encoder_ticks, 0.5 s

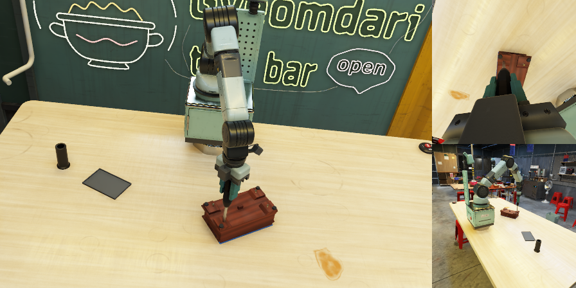R joints 2 41 15 95 -14 46 61, 513 46 967, -1 -1 -100, -67 -74 1, 29. Camera 1511 -35 1917, -79 2 -61, -4 99 9
2070,2517,2217,3129,1890,2570,2746,29

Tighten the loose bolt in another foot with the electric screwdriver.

2048,2467,2226,3148,1907,2596,2767,0
